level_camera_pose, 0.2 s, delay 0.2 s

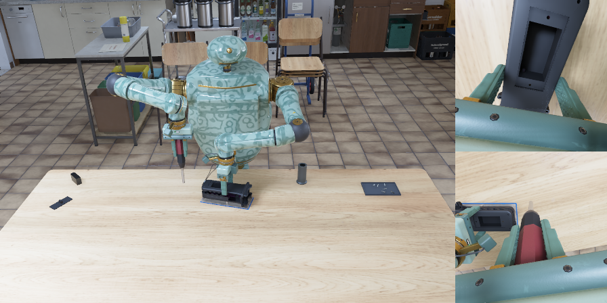R -219 828 1496, 0 100 0, -100 0 8, 30. L -41 1006 1513, 0 100 0, 30 0 95, 73. Base. Camera 1078, -2 48 87, 100 4 0
R445707624500600500400500508030 L490751628500600500530500595073 B500500500

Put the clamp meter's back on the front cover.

R445707624500600500400500508000 L490752629500600500530500595063
